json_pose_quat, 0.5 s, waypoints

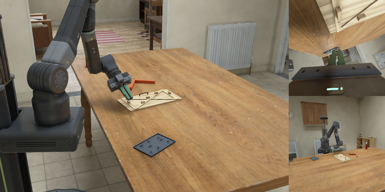R 373 194 842, 50 -66 -55, 86 42 28, 6. Base. Camera 396 -1154 1420, 3 92 -39, 100 -3 0
{"arm": {"position": [0.373, 0.194, 0.842], "rotation": [0.453, 0.520, 0.711, -0.136], "gripper": 0.006}, "base": [0.000, 0.000, 0.000]}

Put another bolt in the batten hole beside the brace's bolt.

{"arm": {"position": [0.350, 0.269, 0.838], "rotation": [0.528, 0.272, 0.799, -0.092], "gripper": 0.000}}
